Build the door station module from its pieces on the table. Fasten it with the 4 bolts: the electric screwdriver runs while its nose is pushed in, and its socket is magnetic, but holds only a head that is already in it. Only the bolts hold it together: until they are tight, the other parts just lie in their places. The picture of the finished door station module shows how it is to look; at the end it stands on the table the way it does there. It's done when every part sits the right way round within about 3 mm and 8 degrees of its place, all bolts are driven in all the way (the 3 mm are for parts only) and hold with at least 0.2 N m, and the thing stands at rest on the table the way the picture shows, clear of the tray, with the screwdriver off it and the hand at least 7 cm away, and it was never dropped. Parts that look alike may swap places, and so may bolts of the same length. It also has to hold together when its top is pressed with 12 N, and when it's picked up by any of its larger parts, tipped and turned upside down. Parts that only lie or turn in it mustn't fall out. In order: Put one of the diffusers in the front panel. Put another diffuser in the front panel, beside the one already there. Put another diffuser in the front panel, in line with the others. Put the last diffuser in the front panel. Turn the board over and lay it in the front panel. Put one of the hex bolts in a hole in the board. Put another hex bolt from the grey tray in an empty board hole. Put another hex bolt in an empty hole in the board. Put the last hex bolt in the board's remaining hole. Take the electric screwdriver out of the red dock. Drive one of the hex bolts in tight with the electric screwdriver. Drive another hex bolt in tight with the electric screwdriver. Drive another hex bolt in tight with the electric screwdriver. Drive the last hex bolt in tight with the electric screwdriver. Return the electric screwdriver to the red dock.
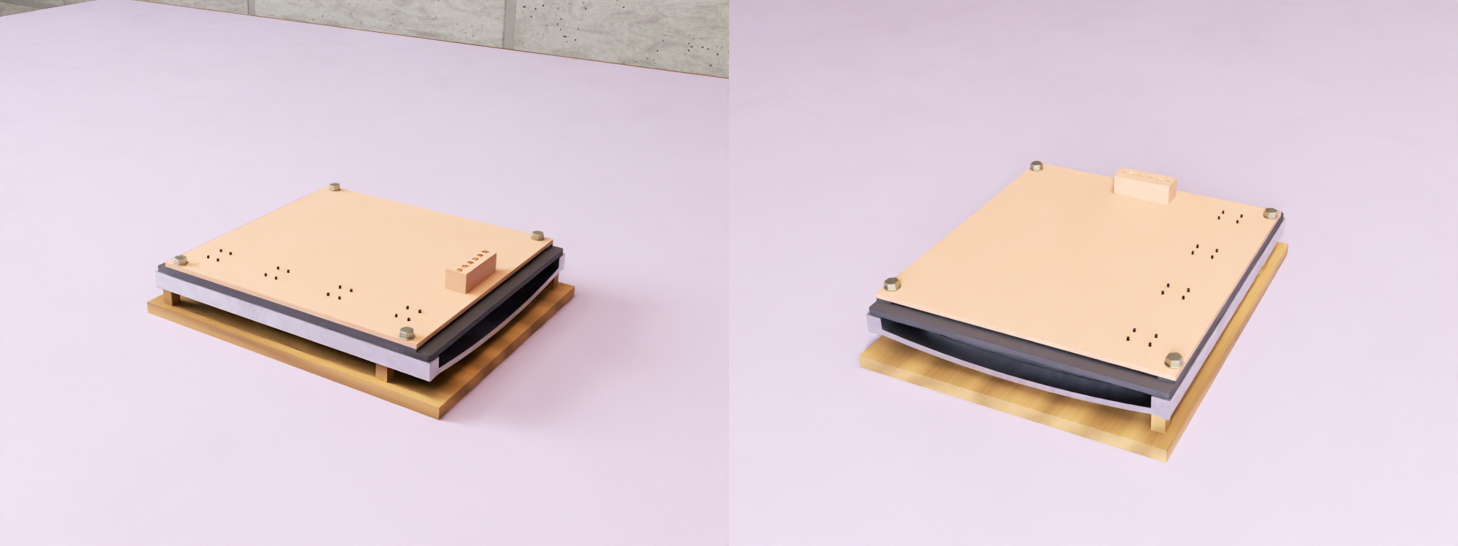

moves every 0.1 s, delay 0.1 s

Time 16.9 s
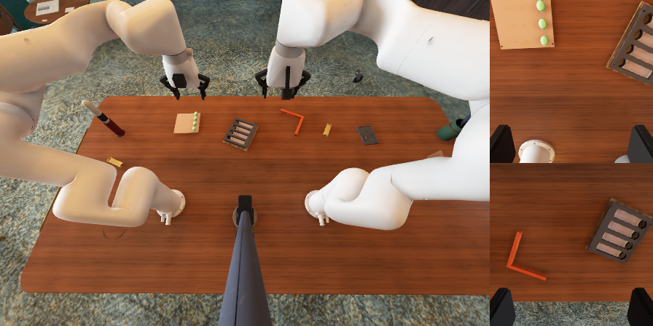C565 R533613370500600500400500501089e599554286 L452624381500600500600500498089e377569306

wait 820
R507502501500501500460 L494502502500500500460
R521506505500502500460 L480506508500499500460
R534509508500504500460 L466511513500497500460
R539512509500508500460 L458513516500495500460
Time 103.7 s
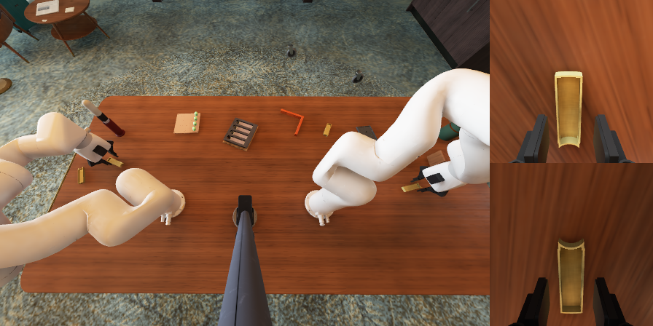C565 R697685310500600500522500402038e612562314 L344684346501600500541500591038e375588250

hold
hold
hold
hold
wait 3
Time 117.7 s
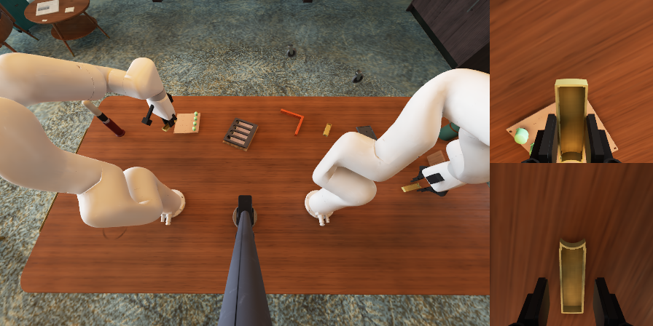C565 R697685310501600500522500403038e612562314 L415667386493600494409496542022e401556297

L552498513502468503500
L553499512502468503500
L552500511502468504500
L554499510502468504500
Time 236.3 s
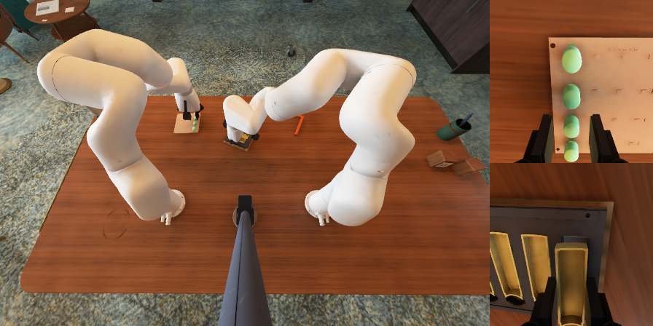C565 R494681372500598519459517410022e559560308 L436681405500600493400500497030e437561322

R500506500
R500504500501500500500
R501502499
R501502498499500500500
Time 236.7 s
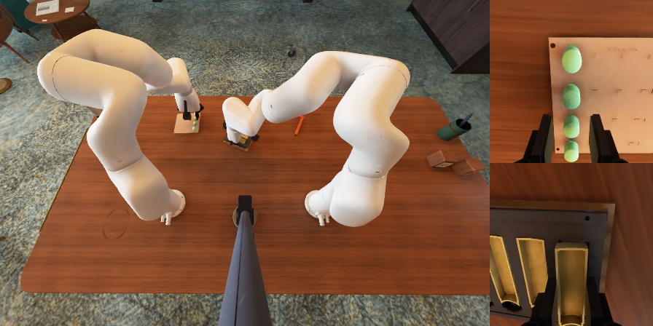C565 R494683372501598519459518410022e557561308 L436681405500600493400500497030e437561322

R501501500495500500500
R500502501492500500500 L500502500
R500502500491500500500 L500506499
R501503500491500500500 L500510499
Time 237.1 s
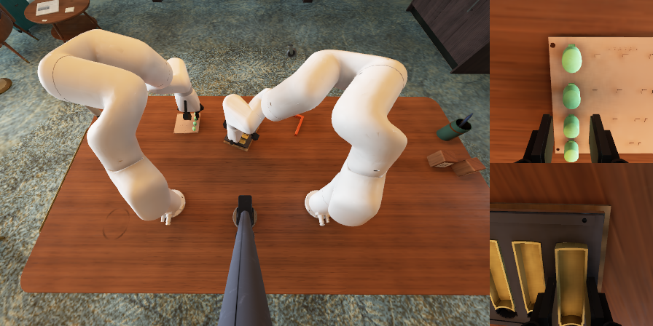C565 R494684372501599511459511409022e557561309 L436682405500600493400500497030e437561322

R501502500492500501500 L500511499
R500502500493500501500 L500509499
R500503500 L500508499
L499505500
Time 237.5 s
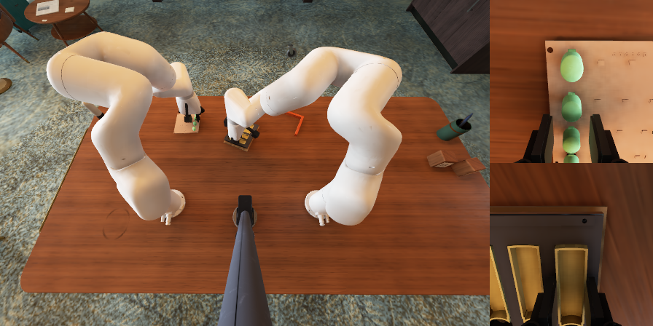C565 R495685372500600500459500409022e556562312 L436686405500600493400500497030e439562324

R500501500 L499503500
hold
hold
hold
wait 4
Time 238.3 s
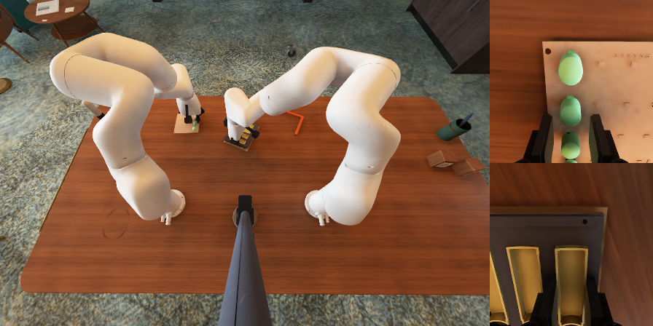C565 R495685372500600500459500409022e556563313 L436687405500600493400500497030e439563325

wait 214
R500501500500500500514 L500500500500501499476
R500501500500500500508
L500500500500500500500
hold
hold
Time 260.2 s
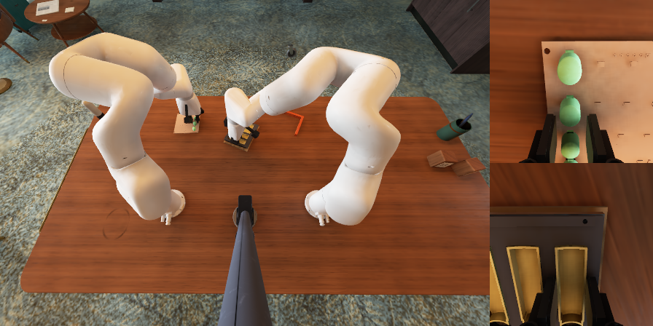C565 R495685373500600500459500409028e556563313 L436687405500600493400500497020e439563325

hold
hold
hold
R501500500 L500499500
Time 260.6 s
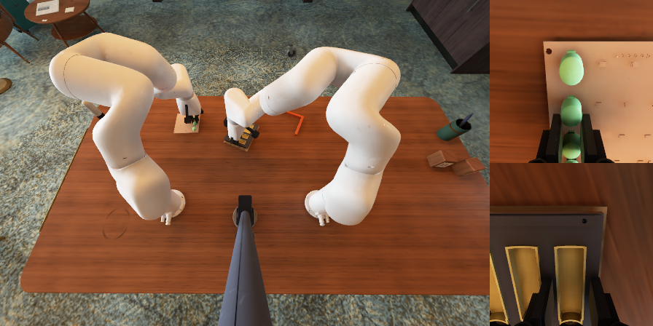C565 R494685372500600500459500409031e556563313 L436687405500600493400500497014e439563325

R501494500 L500493500
R501486500500500501494 L500485500
R501477501500499505500 L501474500
R504474500500497509500 L503465499500500498500
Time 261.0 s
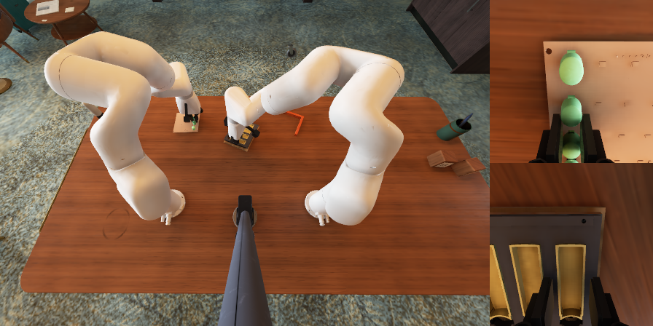C565 R495682372499600501459500409031e558561312 L436684405500600493400500497014e438561323

R507472500500495517505 L511458498500499490500
R508474499500493524500 L519458495500499483500
R513476501502494528500 L527461492501500476500
R514477499503494529500 L532464491501500471500
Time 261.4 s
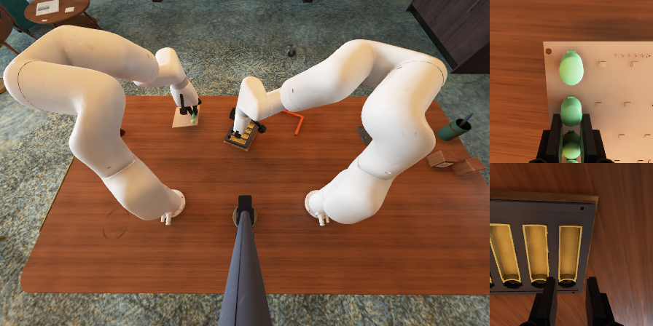C565 R497671372476597500467492406026e570556306 L440668403513599494401513496014e429556314

R517478499503494529500 L535468490501500469500
R519478500504494530500 L539468491501500468500
R517478500505493531500 L541471490501500468500
R517479500506494531500 L541472490502499467500
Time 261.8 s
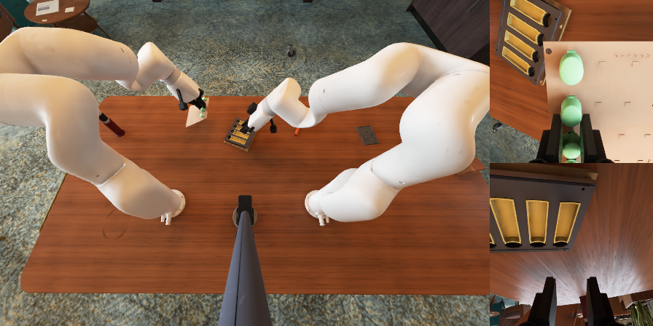C565 R504661372438578501480486403025e582553297 L455654399553585495415553497014e422554307

R519477501506495531500 L543472488502499467500
R520477500507496531500 L543472487502499466500
R521477500507496532500 L543474487502499466500
R521478499507497531500 L543475488502499467500
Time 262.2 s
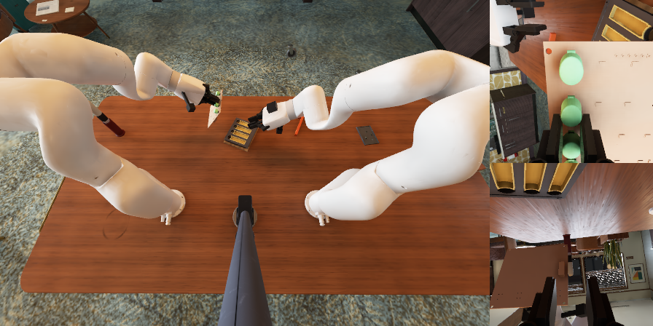C565 R512651372410543502493491401025e587553295 L473642394586551497449586498014e420554305

R520475500507498528500 L544476489502499469500
R516475499505498522500 L543476489502499472500
R502481499503498514500 L537480489501499480500
R486490499501499507500 L531484491500499489500
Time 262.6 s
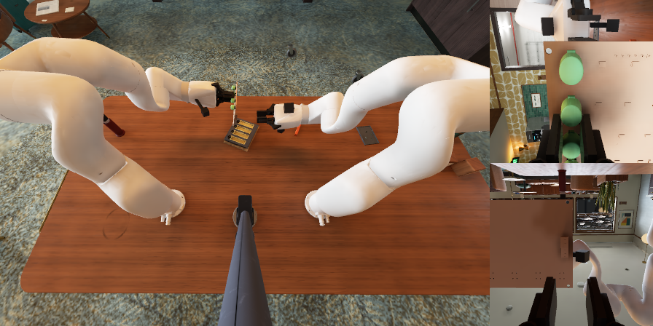C565 R520641372400506503497500400025e586554303 L491631389599510499490599500014e424555310

R484497498 L519491494500500495500
R493499499
L500500501
hold
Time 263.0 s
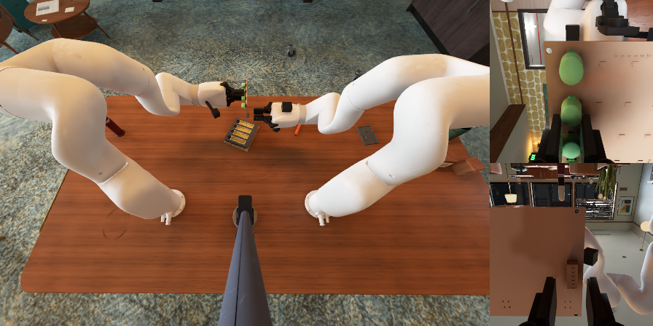C565 R515638372400500502498501400025e584554305 L500627386600500499500600501014e425555309

hold
hold
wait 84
R498500501
R491500501
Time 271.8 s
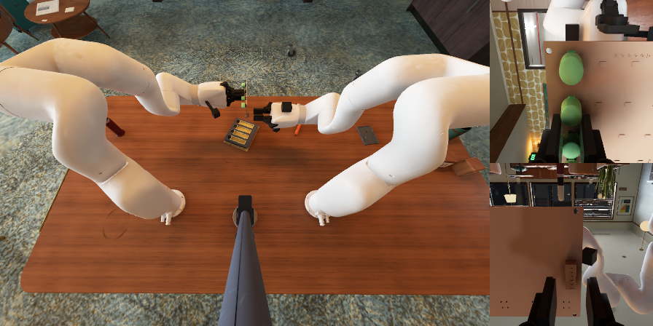C565 R515638371400500502498500400025e584554305 L500627387600500499500600501014e425555310

R485500501
R485501500
R489501500
R494500500
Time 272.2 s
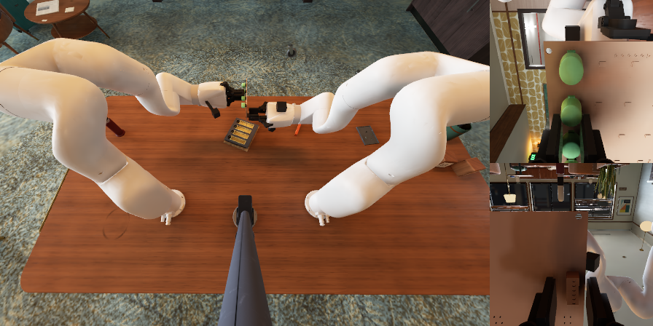C565 R510638372400500502498500400025e583554306 L500627387600500499500600501014e425555310

hold
hold
R500500499500499500475
hold
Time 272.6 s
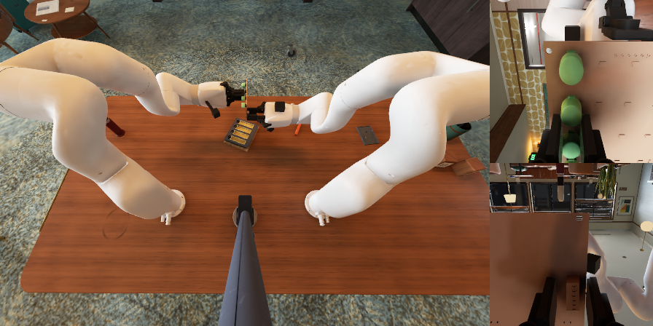C565 R509638372400500502498500400025e582554306 L500627387600500499500600501014e425555310

hold
hold
hold
hold
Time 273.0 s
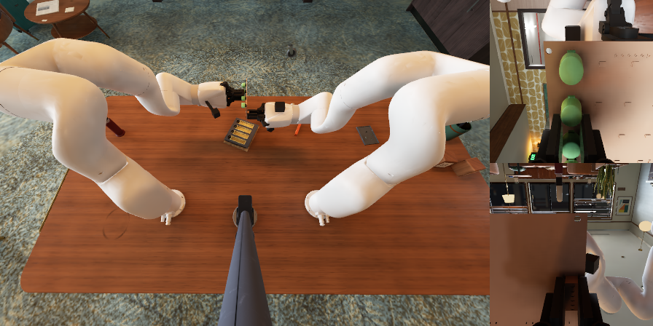C565 R509638372400500501499500400010e582554306 L500627387600500499500600501014e425555310

hold
hold
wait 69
L500500499500500500516
hold
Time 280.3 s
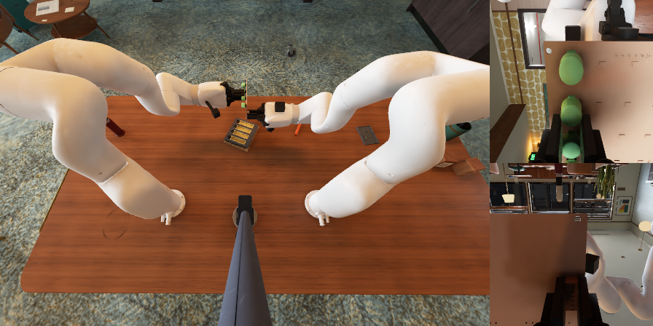C565 R509638372400500501499500400009e582554306 L500627387600500499500600500014e425555310

hold
hold
hold
hold
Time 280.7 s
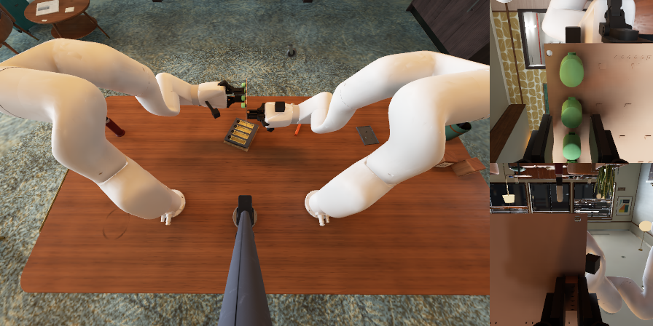C565 R509638372400500501499500400009e582554306 L500627386600500499500600501030e425555309

R501500500 L499500501
R507500500 L492500501
R512502500500500498500 L481500501500500500521
R506507500499500494500 L468499503500500501500
R496513500497499488500 L459500504499500503500
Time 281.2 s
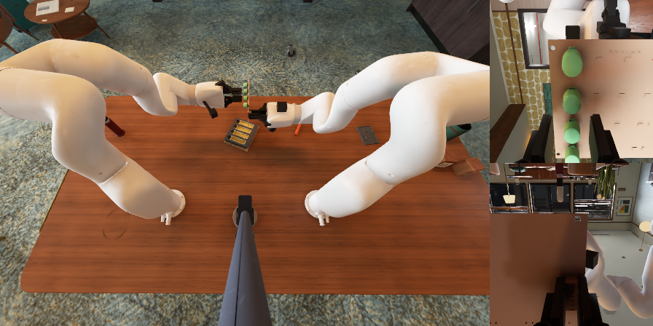C565 R511639372400501501499500400009e583554305 L496627387600500499500600501030e424555309

R488515499494499480500 L451499508498500505500
R487514501493501473500 L449498510497500508500
R486513501493501469500 L448497512496500512500
R487513501493502468500 L447497513495500515500
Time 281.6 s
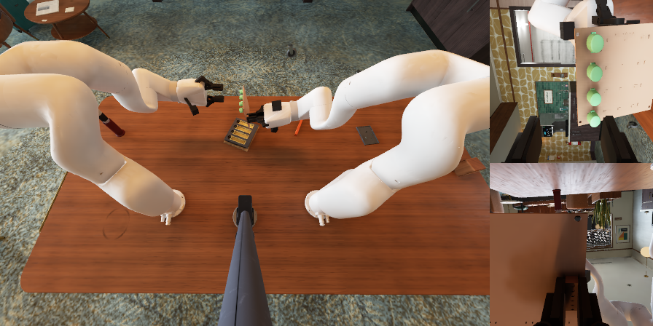C565 R508645372404527499499492400009e585553299 L477627389600507500493600498052e420554308

R487512501494503468500 L449498513494500517500
R486512500494503468500 L446497514494499518500
R486512501495504468500 L447497512494499518500
R487513501495504468500 L446498511494498519500
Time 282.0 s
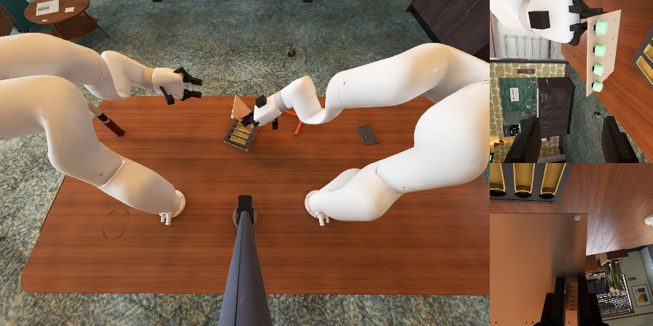C565 R503650372425566496490483402009e585553294 L455626395595530500470595490051e417554306

R488512500496504469500 L448498510494498518500
R488513499496505468500 L446497510495497519500
R489514499496505468500 L446497507495497519500
R490515500496505468500 L447497506495497518500
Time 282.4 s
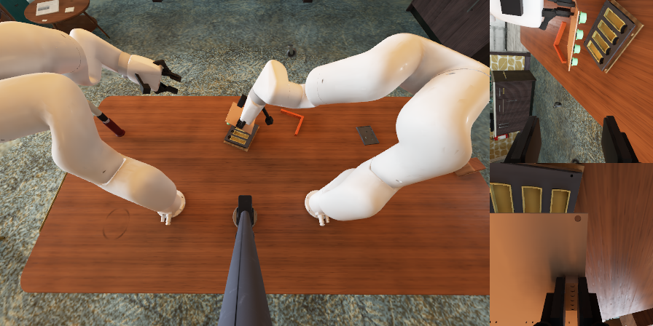C565 R498656372462592494476484404009e578554300 L432625399584554500447583481051e416554307

R493515501498506468500e462514526 L445497503495496518500
R494515500499505470500 L447496501495496518500e503502508
R494516500500504475500 L445496499496495519500
R495517500500503482500 L448497497496496518500
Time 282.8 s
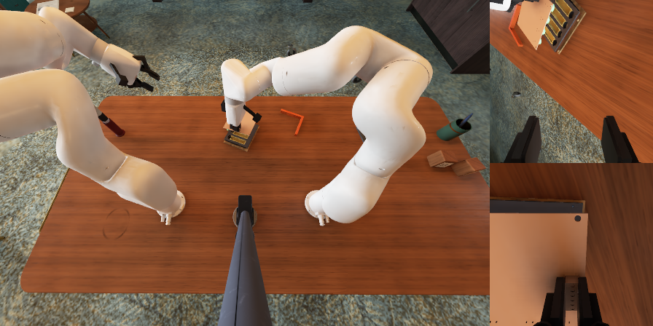C565 R494662372506599491463494407009e563559311 L408623401567574500429564472051e416555310

R495519500499502490500 L446497495496495518500
R496521500 L448498494496495518500
R499521499 L448497493497495518500
R499517499 L447498491497495518500
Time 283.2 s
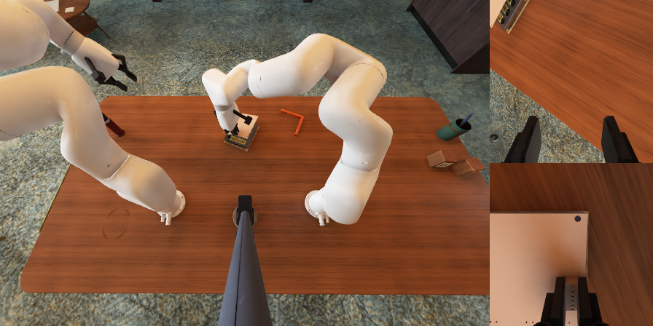C565 R492670372522597489459499409009e553565317 L385622399546589500417543463051e416555311

R499511500 L445499489498494518500
L448500489499494518500
L448501489499495517500
L447503488499495516500
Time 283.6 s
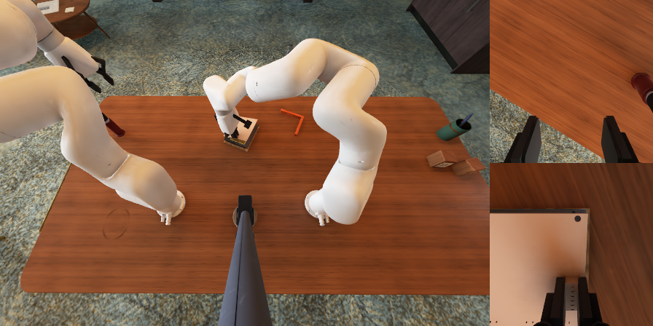C565 R492675372522597489459499409009e551567318 L363622394522598500413519454051e415555311

L449508490500496513500e502503511
L453516491500497510500
L467530494500498506500
L482542497500499503500
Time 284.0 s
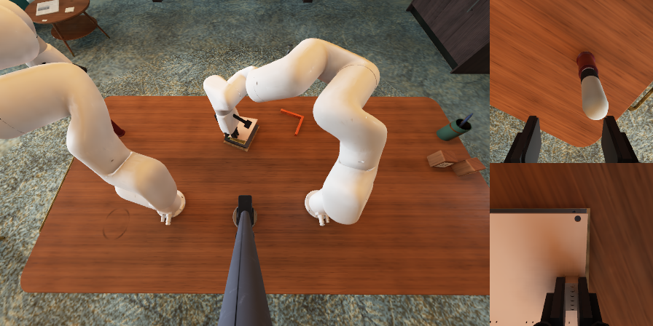C565 R492675372522597489459499409009e552567318 L340625390503600500414503449051e415556316

L493547499500500502500
L499542500
L501530500
L502521501
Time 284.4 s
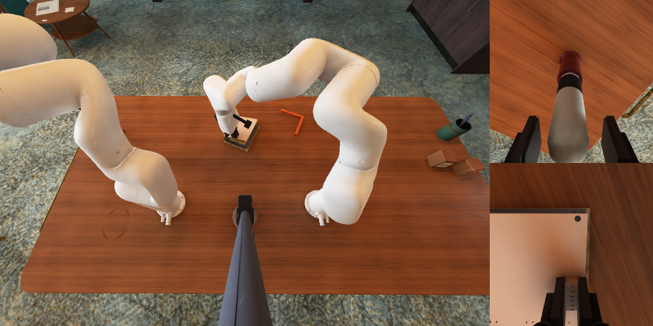C565 R492675372522597489459499409009e552567318 L335642389500600500414500448051e416559322

L501511502
hold
L500500500
hold
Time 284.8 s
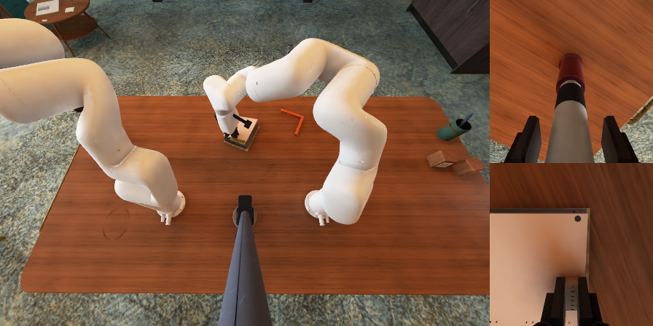C565 R492675372522597489459499409009e552567318 L335648389500600500414500448051e416559324

L501500500
hold
hold
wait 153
R501502500501500500500
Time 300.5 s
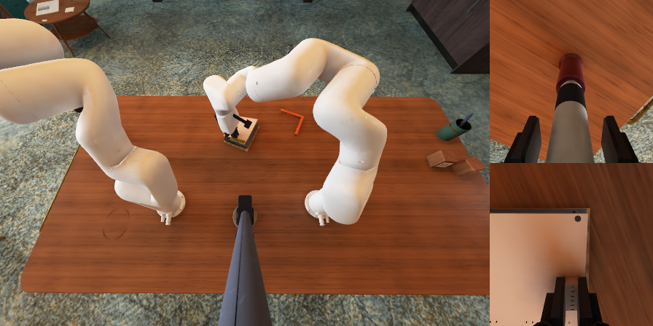C565 R492675372522597489459499409009e552567318 L336648389500600500414500448051e416559323

R501505500502499500500
R501506500
R500503500
R501502500
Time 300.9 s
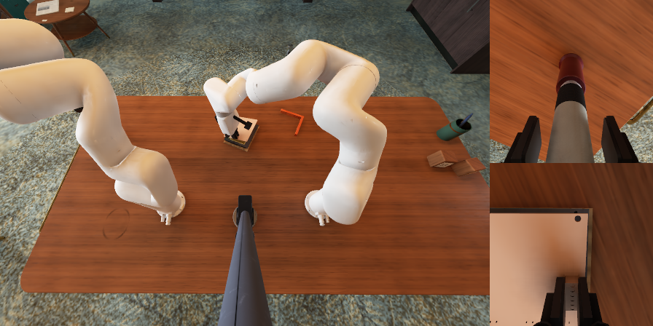C565 R492677372522597491460501408009e551567317 L336648389500600500414500448051e416559323

R500503500
R500503500
R499503500
R499503500
